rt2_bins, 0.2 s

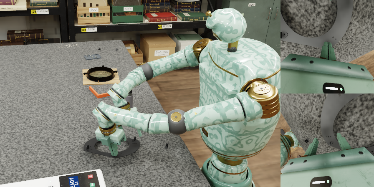R 471 -88 77, -26 29 -92, 92 -22 -33, 62. L 573 9 74, -20 -3 -98, -73 67 13, 1. Base. Camera 808 1136 975, -25 -84 -47, -96 27 4

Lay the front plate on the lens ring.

0 127 131 119 127 126 132 111 128 128 128 128 128 128 255 128 128 128
